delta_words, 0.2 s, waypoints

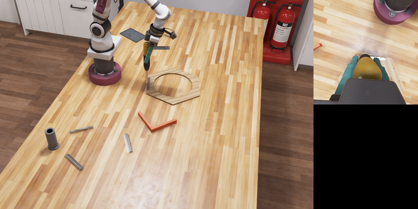R -29 919 1363, -29 96 0, 2 1 100, 31. Camera 1107, 1 66 75, 100 -2 0

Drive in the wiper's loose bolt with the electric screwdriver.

R right 12 down 9 away 15 cw 1 close 10
